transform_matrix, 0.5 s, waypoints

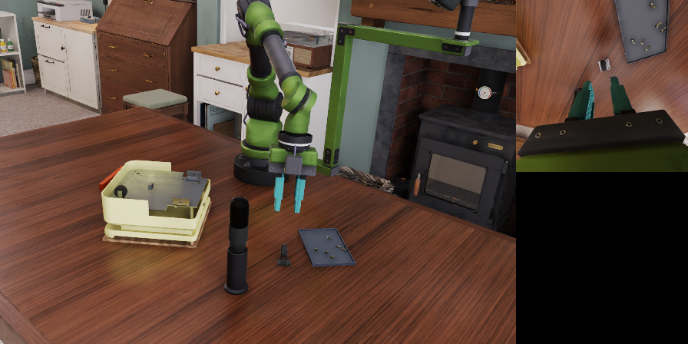R 309 328 892, 13 6 -99, -64 77 -4, 30. Camera 1057 870 1362, -70 -59 -40, -66 75 5
matrix: -0.757 -0.642 0.126 0.309 -0.640 0.766 0.056 0.328 -0.133 -0.038 -0.990 0.892; gripper: 0.030

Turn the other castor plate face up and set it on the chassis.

matrix: -0.714 -0.694 0.094 0.316 -0.688 0.720 0.090 0.336 -0.130 -0.001 -0.992 0.785
